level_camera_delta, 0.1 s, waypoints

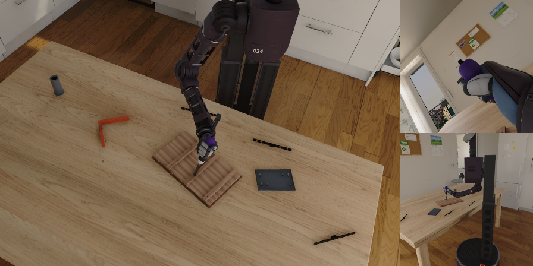R 117 1027 713, 57 -13 -81, -77 -42 -48, 0, tips 31 55 85, 16 29 62, 5 27 61, -7 24 57, -18 27 50. Base. Camera 1208, 4 79 62, 100 -6 0

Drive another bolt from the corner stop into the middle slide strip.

R511502510495500510500t498505497i502509482m500511486r499512490l502509493 B500500500
